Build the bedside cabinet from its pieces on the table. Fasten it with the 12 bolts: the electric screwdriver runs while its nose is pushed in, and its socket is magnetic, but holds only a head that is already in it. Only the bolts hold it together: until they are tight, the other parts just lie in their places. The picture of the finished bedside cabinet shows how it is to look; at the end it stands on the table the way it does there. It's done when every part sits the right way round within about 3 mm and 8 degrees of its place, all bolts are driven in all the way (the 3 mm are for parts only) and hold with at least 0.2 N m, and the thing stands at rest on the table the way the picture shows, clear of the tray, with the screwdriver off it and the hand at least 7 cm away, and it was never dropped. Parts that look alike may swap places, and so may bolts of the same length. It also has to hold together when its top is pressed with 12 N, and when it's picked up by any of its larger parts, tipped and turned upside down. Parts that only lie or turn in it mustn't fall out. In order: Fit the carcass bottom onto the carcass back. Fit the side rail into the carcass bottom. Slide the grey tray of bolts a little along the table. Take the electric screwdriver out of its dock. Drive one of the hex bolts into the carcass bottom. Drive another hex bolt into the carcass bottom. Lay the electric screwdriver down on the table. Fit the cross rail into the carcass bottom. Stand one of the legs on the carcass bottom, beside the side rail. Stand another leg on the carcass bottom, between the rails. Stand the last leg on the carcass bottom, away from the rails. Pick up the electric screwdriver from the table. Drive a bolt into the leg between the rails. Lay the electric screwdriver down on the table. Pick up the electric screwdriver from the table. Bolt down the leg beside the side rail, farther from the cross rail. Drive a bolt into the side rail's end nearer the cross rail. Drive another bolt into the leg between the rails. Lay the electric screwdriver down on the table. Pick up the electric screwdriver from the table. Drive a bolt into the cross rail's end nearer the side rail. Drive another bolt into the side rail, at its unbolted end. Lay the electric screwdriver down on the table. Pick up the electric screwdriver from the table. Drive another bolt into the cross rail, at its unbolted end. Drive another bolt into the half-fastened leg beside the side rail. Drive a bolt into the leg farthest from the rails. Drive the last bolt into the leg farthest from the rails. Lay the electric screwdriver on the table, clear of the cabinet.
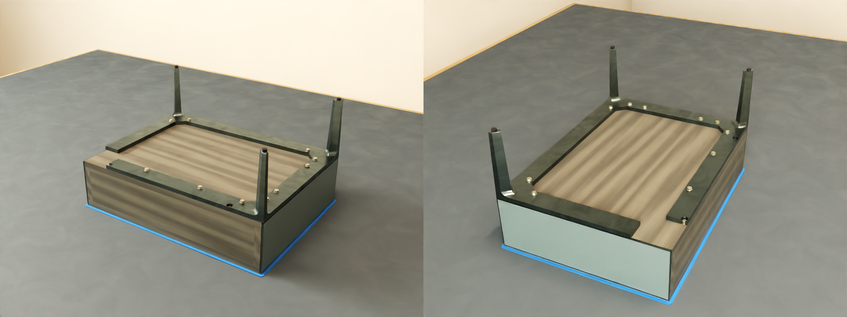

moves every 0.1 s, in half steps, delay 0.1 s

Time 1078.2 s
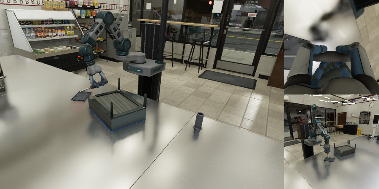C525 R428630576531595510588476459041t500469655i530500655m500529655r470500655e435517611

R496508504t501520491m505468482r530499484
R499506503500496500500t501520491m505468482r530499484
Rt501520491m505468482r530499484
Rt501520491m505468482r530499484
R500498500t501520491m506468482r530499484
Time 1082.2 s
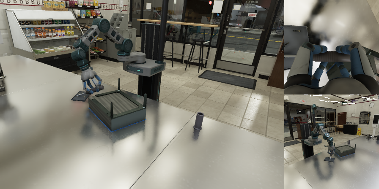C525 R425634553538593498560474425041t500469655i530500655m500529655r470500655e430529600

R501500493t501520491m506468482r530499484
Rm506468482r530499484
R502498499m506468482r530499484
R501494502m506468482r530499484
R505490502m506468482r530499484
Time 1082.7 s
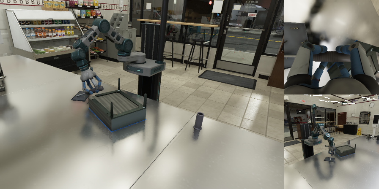C525 R425634552538593497559474424041t500469655i530500655m500529655r470500655e430529600

R510488502498500501500t501520491i468499482m506468482
R520490499499500503500t501520491i468499482m506468482
R530496498500500504500t501520491i468499483m506468482r530499484
R538500499t501520491i468499483m506468482r530499484
R539496498502500504500t501520491i468499483m506468482r530499484
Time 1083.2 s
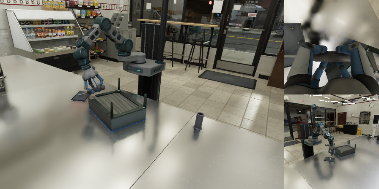C525 R430632552536593497560474424041t500469655i530500655m500529655r470500655e435525600

R540494500t501520491i468499482m506468482r530499483
R542496499499500503500t501520491i468499482m506468482r530499483
R540498500t501520491i468499483m506468482r530499484
R538496501t501520491i468499483m506468482r530499484
R532494502t501520491i468499483m506468482r530499484
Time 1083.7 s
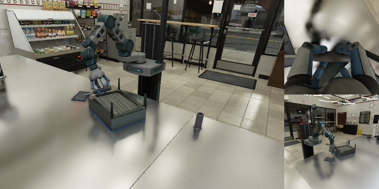C525 R441632551534594497560475424041t500469655i530500655m500529655r470500655e441521599

Rt501520491i468499482m506468482r530499483
Rt501520491i468499482m506468482r530499483
Rt501520491i468499483m506468482r530499484
Rt501520491i468499483m506468482r530499484
Rt501520491i468499482m506468482r530499483
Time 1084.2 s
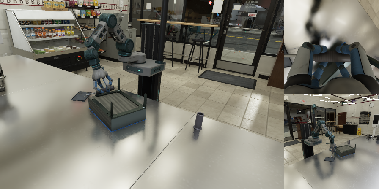C525 R444632551535594497560475424041t500469655i530500655m500529655r470500655e443520599

Rt501520491i468499482m506468482r530499483
Rt501520491i468499482m506468482r530499483
R498494496500502496500t501520491i468499483m506468482r530499484
R494490492500506491500t501520491i468499483m506468482r530499484
R487484487499510485500t501520491i468499482m506468482r530499483
R483482484496512479500t501520491i468499482m506468482r530499483
R485484487496510482500i468499483m506468482r530499484
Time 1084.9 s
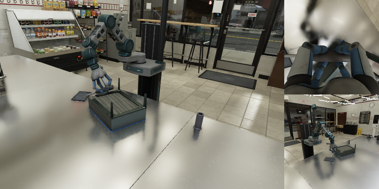C525 R443630550540591495555471422041t500469655i530500655m500529655r470500655e439522599

R489490492498508487500i468499483m506468482r530499484
R496494496i468499483m506468482r530499484
R497498499499502498500t501520491i468499482m506468482r530499483
Rt501520491i468499482m506468482r530499483
Ri468499483m506468482r530499484
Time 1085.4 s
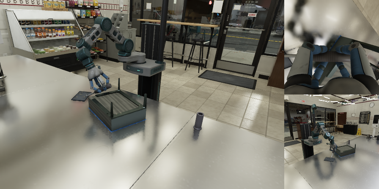C525 R441628547549587491547465419041t500469655i530500655m500529655r470500655e434526599

Ri468499483m506468482r530499484
Ri468499483m506468482r530499484
Ri468499483m506468482r530499484
Ri468499483m506468482r530499484
Ri468499483m506468482r530499484
Ri468499483m506468482
Ri468499483m506468482
Ri468499483m506468482
Ri468499483m506468482
Ri468499483m506468482
Ri468499483m506468482
Ri468499483m506468482
Ri468499483m506468482
Ri468499483m506468482
Ri468499483m506468482
R498502501501500502500i468499483m506468482
R492510502501498506500i468499483m506468482
R489514501502498508500i468499483m506468482
R491514500501498506500i468499483m506468482
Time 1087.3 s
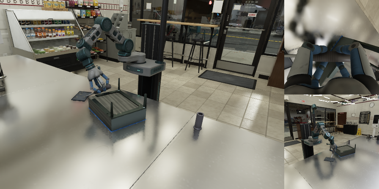C525 R440629548547588491549466419041t500469655i530500655m500529655r470500655e434526599

R496510500i468499483m506468482
R498504501i468499483m506468482
Rt501519492i468499483m506468482
Rt501519492i468499483m506468482
R500500500t501519492i468499483m506468482
Rt501520492i468499483m506468482
Rt501520492i468499483m506468482
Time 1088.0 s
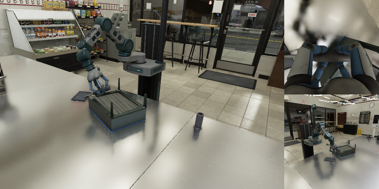C525 R439631548544589492550468420041t500469655i530500655m500530655r471500655e434526598

Rt501519492m506468482
Rm506468482
Rm506468482
Rt501520492m506468482
Rt501520492m506468482
Rm506468482
Rm506468482
Rt501520491i468499482m506468481r530499483
R501502502501500502500t501520491i468499482m506468481r530499483
R507512505501498511500t501519492m506468482r530499484
R513518507502494517500t501519492m506468482r530499484
R510516506504496516500t501520492m506468482r530499484
R504510504504498512500t501520492m506468482r530499484
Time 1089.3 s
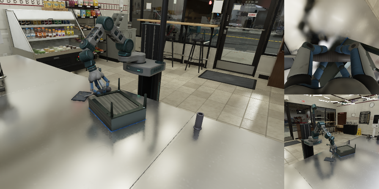C525 R440634549538592494554473420041t500469655i530500655m500529655r471500655e438524598

R499506507m506468482r530499484
R496500509500496500500m506468482r530499484
R494498510499496498500m506468482r530499484
R493498508499494498500m506468482r530499484
R493500508500494500500m506468482r530499484
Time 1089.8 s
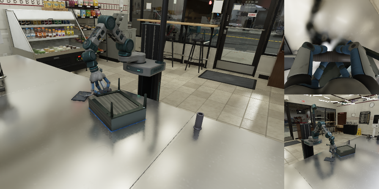C525 R439635551533594496557476422041t500469656i530500655m500529655r471500655e440523598

R493500508500496500500m506468482r530499484
Rm506468482r530499484
Rm506468482r530499484
Rm506468482r530499484
Rm506468482
Rm506468482r529499484
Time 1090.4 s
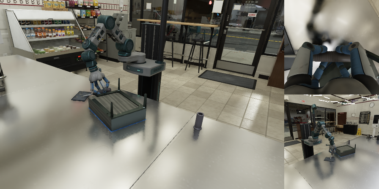C525 R438636552533594497560477423041t500469656i530500655m500529655r471500655e439523598

Rm506468482
Rm506468482
Rm506468482
Rm506468482
Rm506468482
Rm506468482r529499484
Rm506468482r529499484
R496498502500498500500m506468482r529499484
R493500504m506468482r529499484
R488500504501500502500t501520491m506468482r529499484
R486500503t501520491m506468482r529499484
R487500502t501520491m506468482r529499484
R486500503t501520491m506468482r529499484
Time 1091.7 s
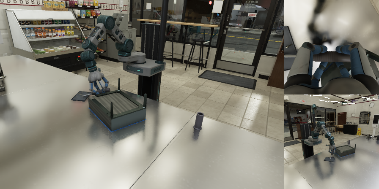C525 R436636553532595497560478423041t500469655i530500655m500529655r470500655e439523598

R490500503m506468482r529499484
Rm506468482r529499484
R500498500m506468482r529499484
Rm506468482r529499484
Rm506468482r529499484
Rm506468482r529499484
Rm506468482r529499484
Rm506468482r529499484
Rm506468482r529499484
Rm506468482r529499484
Rm506468482r529499484
Rm506468482r529499484
Rm506468482r529499484
R495498503500498500500m506468482r529499484
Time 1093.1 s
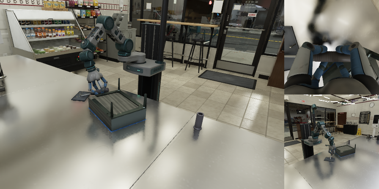C525 R434636553532595497560478423041t500469655i530500655m500529655r471500655e438524599

R488496508499496498500m506468482r529499484
R487496509499496498500m506468482r529499484
R487498509500496500500m506468482r529499484
R488500508500496500500m506468482r529499484
R487500509500496500500m506468482r529499484
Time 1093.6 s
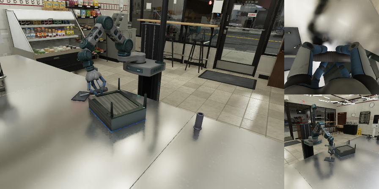C525 R431636555532595498563477425041t500469655i530500655m500529655r470500655e436524600

R489500505m506468482r529499484
R496500502500498500500m506468482
Rm506468482
Rm506468482
Rm506468482
Rm506468482
